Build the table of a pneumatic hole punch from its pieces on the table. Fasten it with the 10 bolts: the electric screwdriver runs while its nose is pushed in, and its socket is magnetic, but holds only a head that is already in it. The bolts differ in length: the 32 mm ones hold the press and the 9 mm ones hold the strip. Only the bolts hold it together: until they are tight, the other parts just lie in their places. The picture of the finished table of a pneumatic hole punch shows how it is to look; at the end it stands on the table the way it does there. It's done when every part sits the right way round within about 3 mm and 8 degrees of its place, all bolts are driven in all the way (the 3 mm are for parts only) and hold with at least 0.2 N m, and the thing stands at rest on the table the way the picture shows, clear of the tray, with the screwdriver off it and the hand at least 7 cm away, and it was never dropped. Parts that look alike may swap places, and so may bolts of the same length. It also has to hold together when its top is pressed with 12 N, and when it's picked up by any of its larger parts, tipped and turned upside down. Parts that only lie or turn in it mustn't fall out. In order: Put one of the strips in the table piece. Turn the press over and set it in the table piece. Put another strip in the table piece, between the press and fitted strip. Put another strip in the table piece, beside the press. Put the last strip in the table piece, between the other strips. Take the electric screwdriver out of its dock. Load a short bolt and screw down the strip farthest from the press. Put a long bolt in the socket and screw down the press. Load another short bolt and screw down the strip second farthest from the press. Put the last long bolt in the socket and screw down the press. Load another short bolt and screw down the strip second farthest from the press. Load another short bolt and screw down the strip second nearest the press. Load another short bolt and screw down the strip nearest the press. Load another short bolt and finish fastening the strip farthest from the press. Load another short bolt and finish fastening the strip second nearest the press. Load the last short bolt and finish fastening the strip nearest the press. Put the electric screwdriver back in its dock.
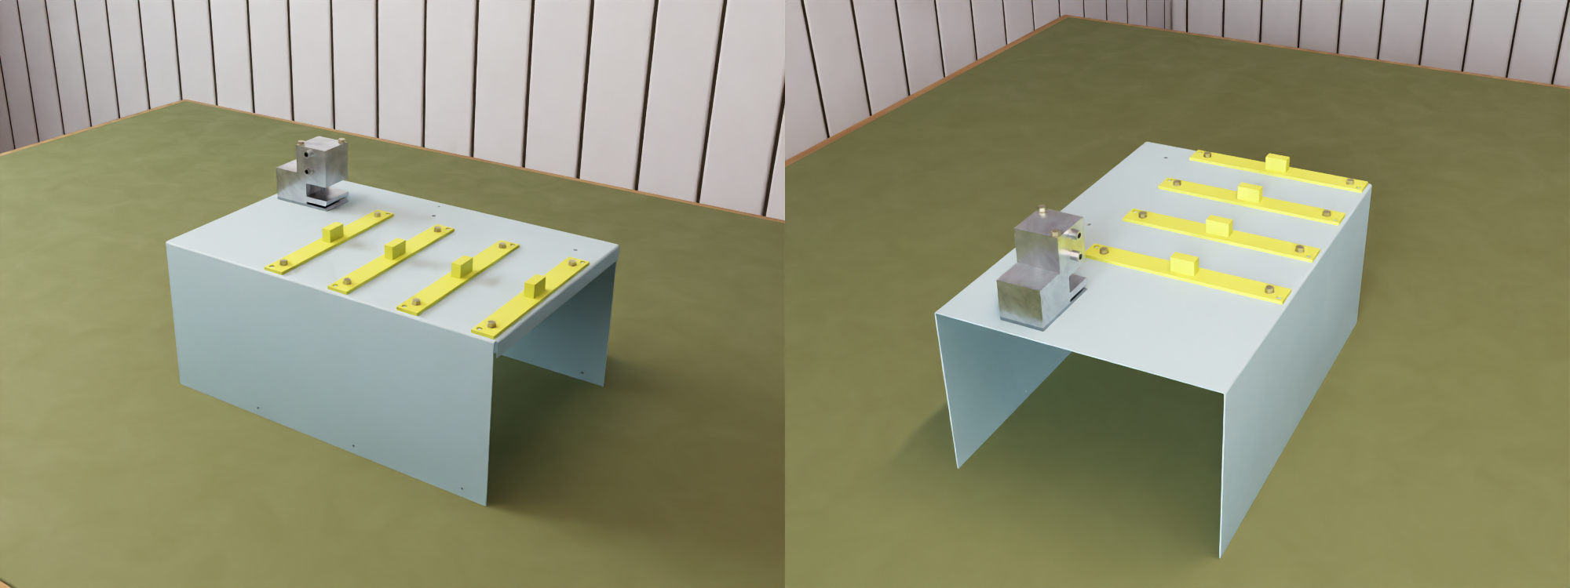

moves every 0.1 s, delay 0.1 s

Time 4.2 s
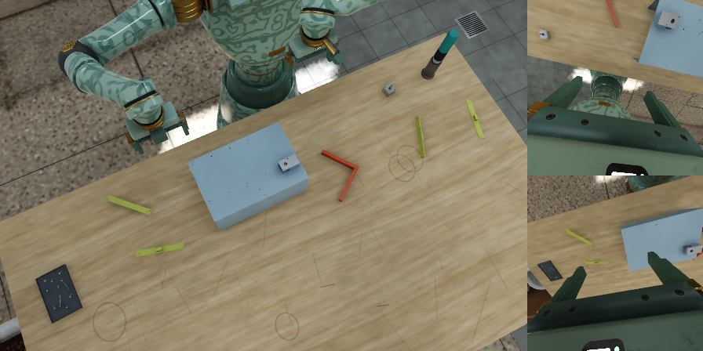C572 R436749357500600500590500543110e386726400 L529752412501600500410501457110e593692446

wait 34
R500500501
R500501502498501498500
R500502503494502496500 L500499501
R500502502491502494500
R501501499487501493500
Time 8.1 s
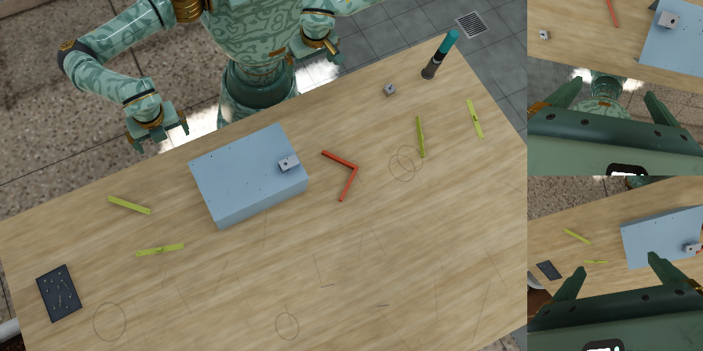C572 R436750358502600496591500541110e384727402 L529752412501600501410501457110e593692446

R502499495485500493500
R503496493484499494500
R503495493487498496500
R502496496492498497500
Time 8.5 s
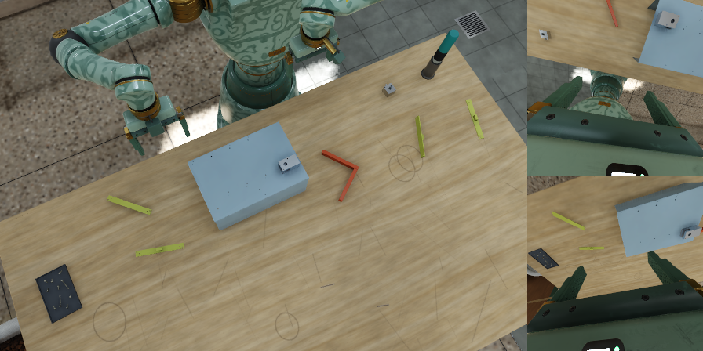C572 R437750356512596476591499541110e378727410 L529752412501600500410501457110e593692446

L500500500
hold
hold
hold
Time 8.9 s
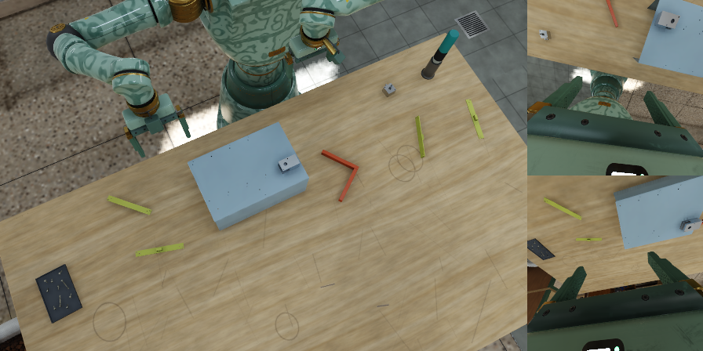C572 R438749355515594469590500543110e377727413 L529752412501600500410501457110e593692446

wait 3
L500500501
R500503500 L500503500e499499501
R500509500e500509499 L500509500e498500502
R500516500e500515499 L501516500
R500521499e500519499 L501521500e500511499
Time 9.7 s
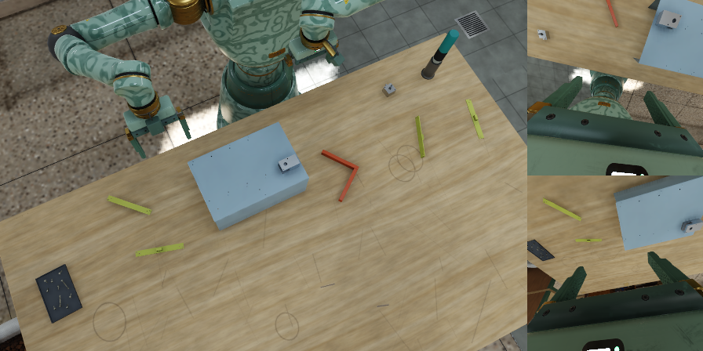C572 R438752355515594469590500543110e377728413 L529755412501600500410501457110e592692446

R501526499500500501500e500522500 L501525499
R500529500e500524501 L500529500501500500500e500520497
R500533500e499524503 L500533500e500523496
R500534500e499522506 L500534500e501526496
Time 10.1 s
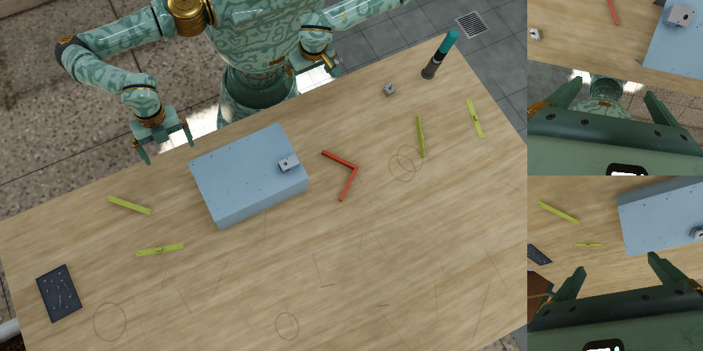C572 R438764354514594469590501543110e377737413 L529767412500600501410501457110e592699444

R500534501501500500500e500517509 L500534500e502529496
R500533501e502512512 L500533500e501529497
R500530501500500500500e504506515 L500530500e500527499
R500526501e507500518 L500527501e500525501
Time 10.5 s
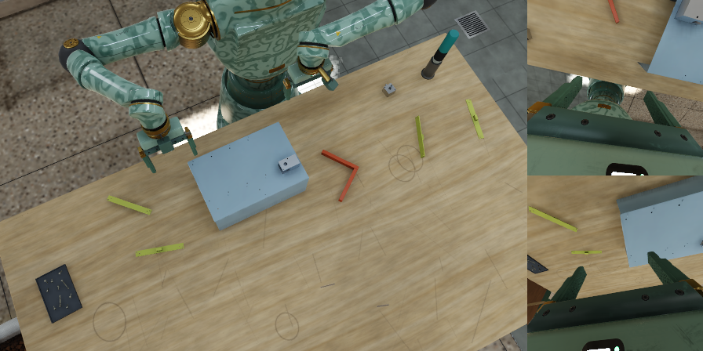C572 R438781354514594470591500543110e376745417 L529783411500600501410501457110e594712439

R500522501e511496520 L499523502e499522502
R500517501e514493521 L499517502499500500500e498517505
R500510501e516490521 L499511501e497511507
R500503502499500499500e516488520 L500504502e496506508
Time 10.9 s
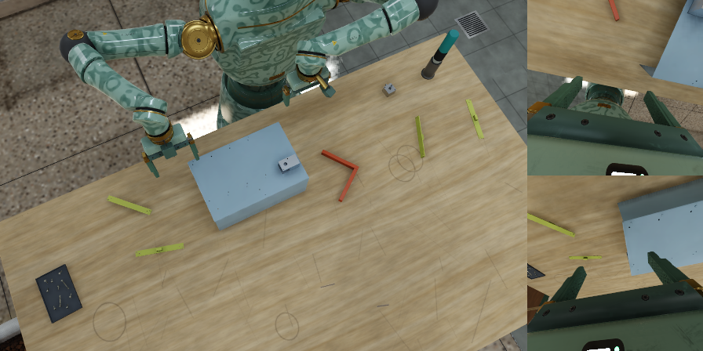C572 R438789354514594469590501543110e377742421 L529791412500600500410500457110e594717438

Re513492515 Le497503508
R500499501500500500500
hold
hold
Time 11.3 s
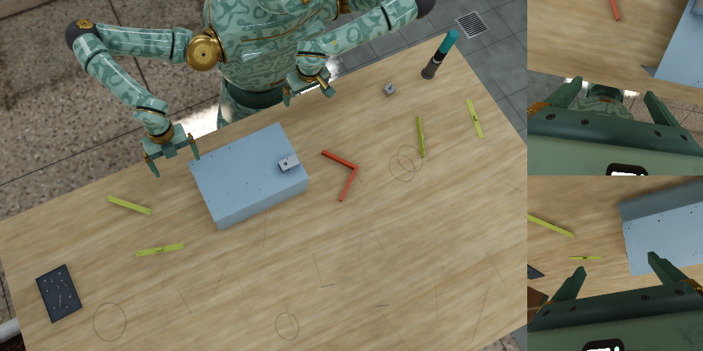C572 R438789355514594469590501543110e381738426 L529791412500600500410500457110e593718440

L499501501
hold
hold
hold
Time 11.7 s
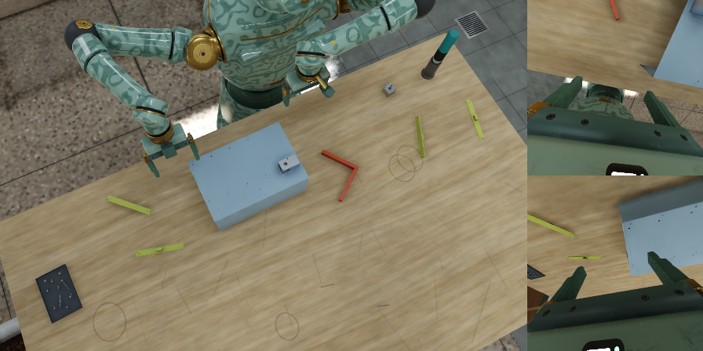C572 R438789355514594469590501543110e381738426 L529792412500600501410500457110e593718440

hold
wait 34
B501496500
B503486500
B505473500
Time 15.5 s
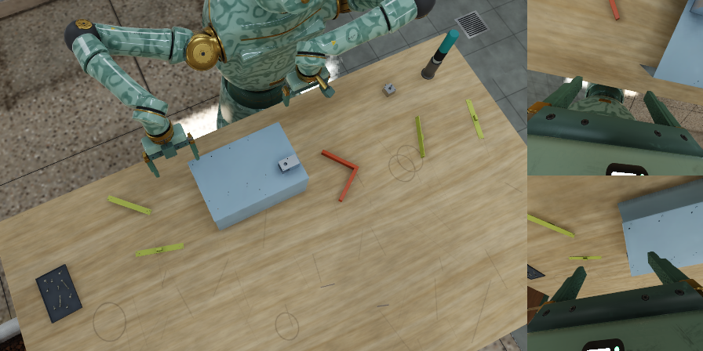C572 R437789354514594469590501543110e379738424 L528792412500600500410500457110e591718438

B507462501
B508454501
B509453500
B508457500
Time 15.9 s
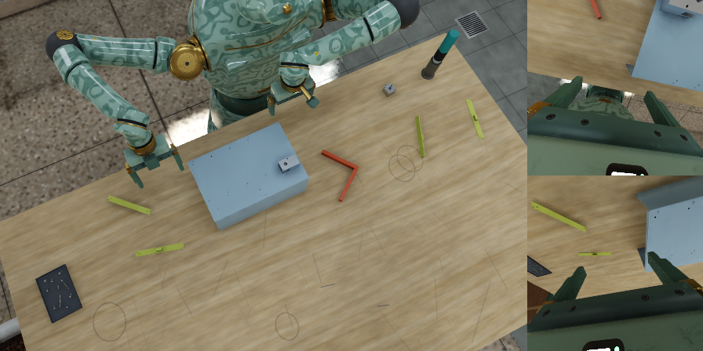C572 R423789344514594469590501543110e363738413 L514792401500600501410500457110e576718428

B506466501
B504479501
hold
hold
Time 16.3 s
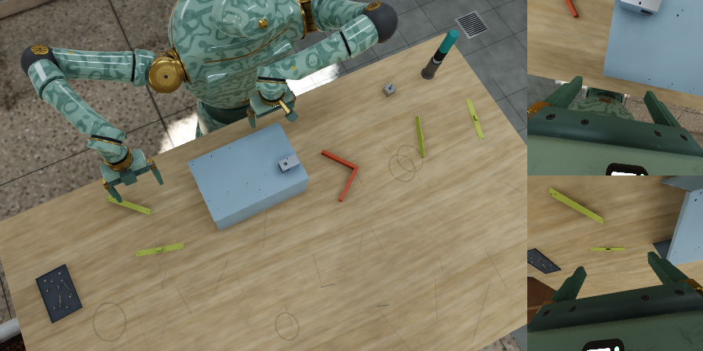C572 R412789336515594469590500543110e356738407 L503792394501600501410501457110e568718422

hold
hold
hold
hold
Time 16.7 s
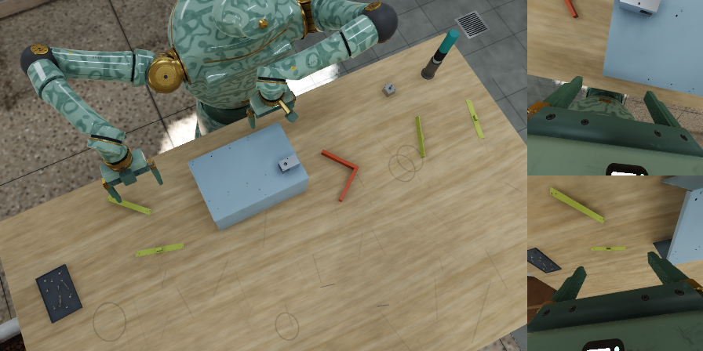C572 R413789336514594469590500543110e356738407 L504792394500600501410501457110e568718422

hold
hold
hold
hold
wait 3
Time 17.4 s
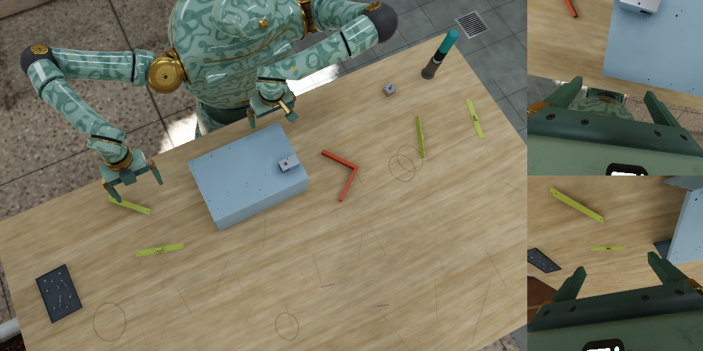C572 R413789336514594469590501543110e356738407 L504792394500600501410501457110e568718422

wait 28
L501500501
L505501502
L511502503500501501500
L522505503500502502500
L533509504500503503500
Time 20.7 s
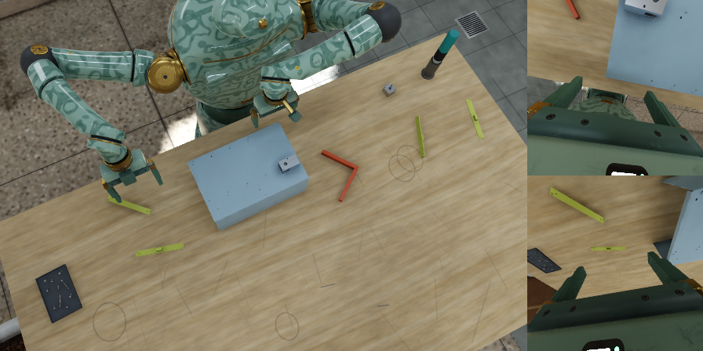C572 R413789336514594469590500543110e356738407 L507792395499600500409500458110e570719423

L542512505500504504500
L547512506500505504500
L548510506499505504500
L548509505499504504494
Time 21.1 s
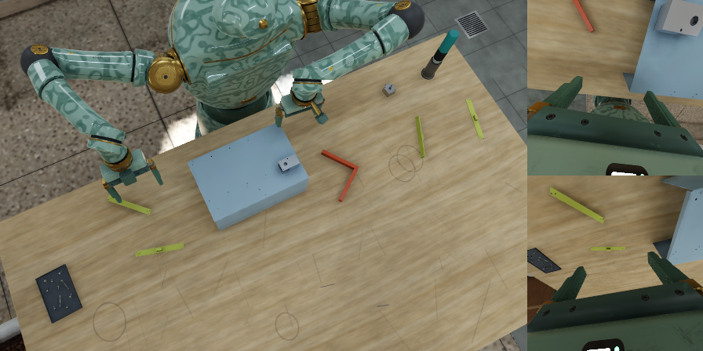C572 R413789336514594469590500543110e356738407 L526797397493600500407494464110e588728431

L548511505500504503500
L547514504500505503489
L547515504499505504500
L549515505499504504489
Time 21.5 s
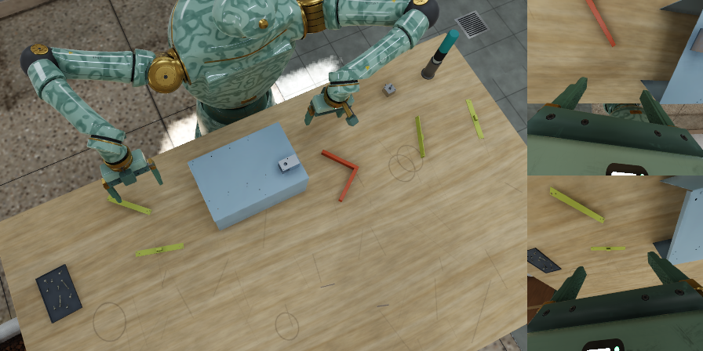C572 R413789336514594469590500543110e356739407 L546803398486599500405487471095e604741447

L549514507500504503500
L548513507500505503489
L548512506499505504500
L549512505499504504490
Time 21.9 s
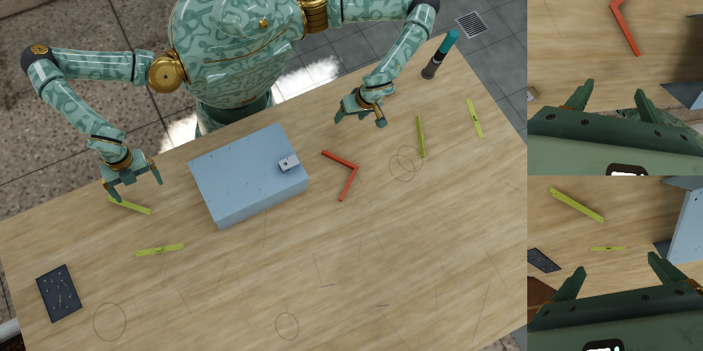C572 R413789336514594469590500543110e356738407 L570810402479598500405479479073e612756467

L549512506499504503500
L549512508499505503493
L549511508498505504500
L550510507498504504500
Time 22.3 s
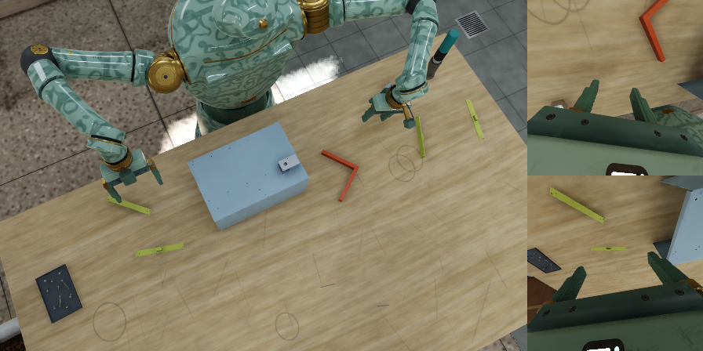C572 R413789336514594469590500543110e356738407 L591815405472596500405472486056e613763477

L549511506499504504500
L549513506499504503500
L549514506498504503500
L548514505498504503500
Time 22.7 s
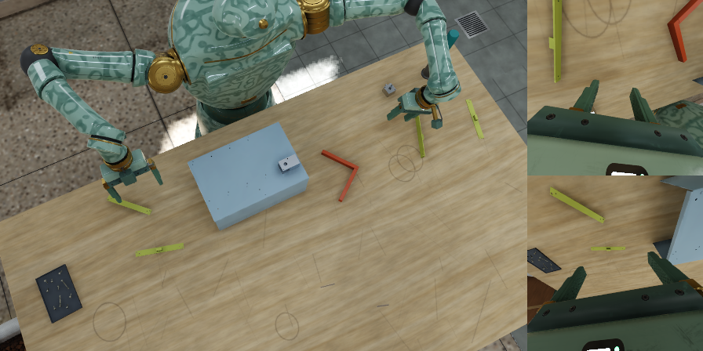C572 R413789336514594469590500543110e356738407 L609820407467594500406467491056e613765479

L544516504498504503500
L537517503498504503500e501502484
L527516502
L518514500499501500500
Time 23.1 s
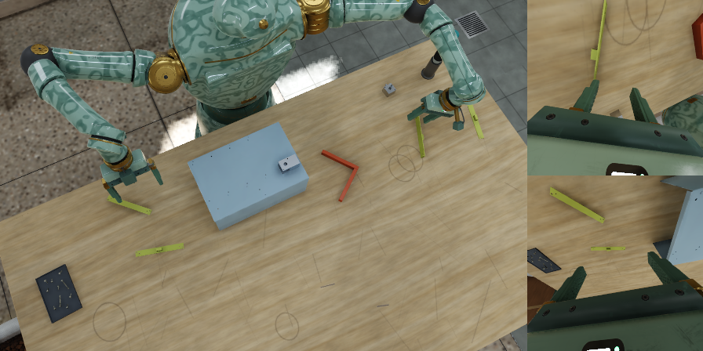C572 R413789336514594469590501543110e356739407 L628828410461592500408461498056e614767472

L509512500
L503508499
hold
L500500500
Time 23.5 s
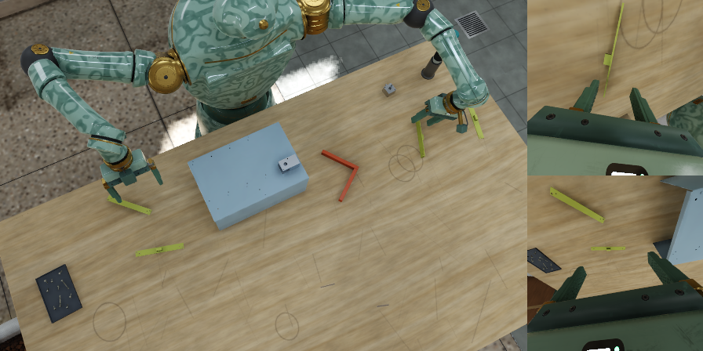C572 R413789336514594469590501543110e356739407 L630832410461592500408461498056e614769471

hold
hold
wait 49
L500500500500500500490
L501501501
